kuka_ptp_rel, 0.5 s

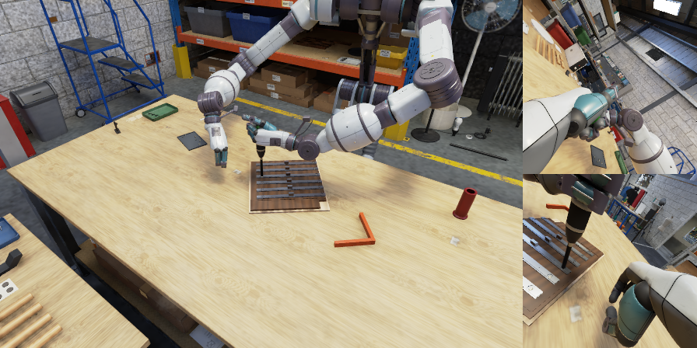R joints 36 48 -23 93 64 -59 -22, 690 -367 62, 0 1 -100, 81 59 1, 0, tips 24 43 133, 27 74 135, 9 54 93. L joints 92 17 -119 85 -116 -37 -78, 598 -273 229, -51 -86 6, -86 51 -2, 0, tips 84 -117 98, 32 -52 92, 7 -45 84. Torso joints 524. Base. Camera 1591 313 844, -70 -39 -60, -47 88 -3

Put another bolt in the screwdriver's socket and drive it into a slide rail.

R: GRIP(0.5)
L: PTP_REL {A1 -0.19, A2 -0.33, A3 -0.06, A4 -0.57, A5 -0.15, A6 -0.19, A7 0.20}
